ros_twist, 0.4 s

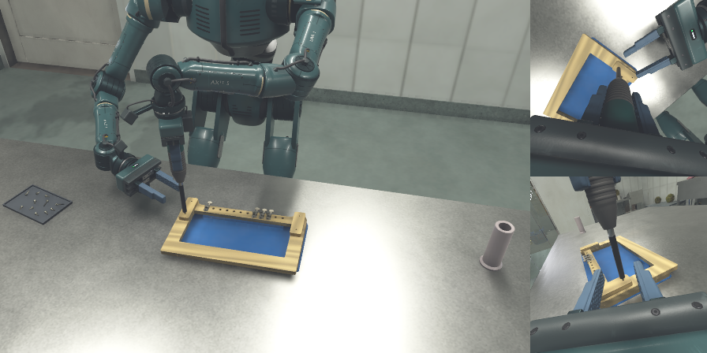R 510 -45 80, 35 93 -12, 94 -35 0, 44. L 527 -5 193, -1 1 -100, -92 -40 0, 36. Base. Camera 1361 393 832, -77 -18 -61, -23 97 0

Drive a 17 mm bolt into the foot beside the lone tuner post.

right_twist: {linear: {x: 0.000, y: 0.000, z: 0.000}, angular: {x: 0.00, y: 0.00, z: 0.00}}
right_gripper: {position: 0.044}
left_twist: {linear: {x: -0.001, y: 0.000, z: -0.006}, angular: {x: 0.00, y: 0.00, z: 0.00}}
left_gripper: {position: 0.001}
cmd_vel: {linear: {x: 0.000, y: 0.000}, angular: {z: 0.000}}
